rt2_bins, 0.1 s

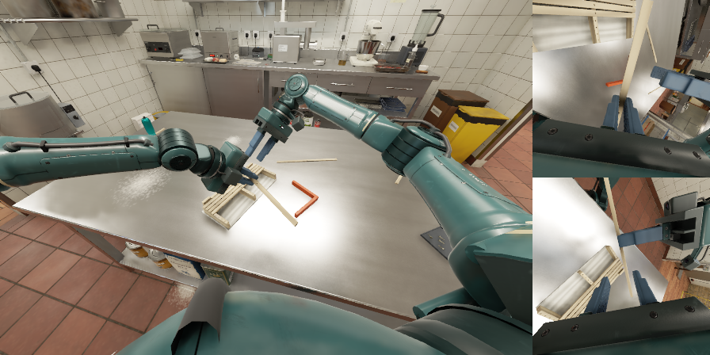R 536 -103 247, -20 64 -74, -27 69 67, 40. L 466 -75 219, 24 -66 -71, 24 -67 70, 10. Base. Head -15 42. Camera 110 -22 546, 72 -19 -67, -26 -97 0

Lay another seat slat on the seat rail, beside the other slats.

0 122 113 131 119 118 126 161 131 132 127 135 126 124 255 128 128 128 128 128
